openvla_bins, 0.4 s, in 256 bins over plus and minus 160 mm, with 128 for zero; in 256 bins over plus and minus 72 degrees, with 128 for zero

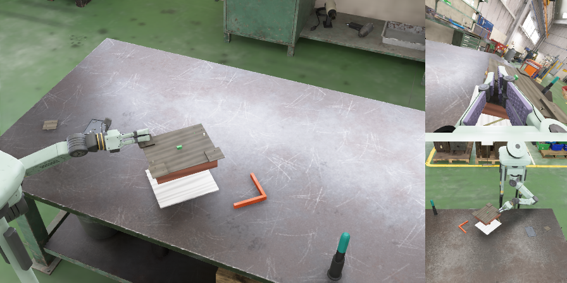R -256 -27 1826, 96 -17 24, 28 28 -92, 6. Base. Camera 1448, -1 -73 -69

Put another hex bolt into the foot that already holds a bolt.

128 128 128 128 128 128 44 128 128 128
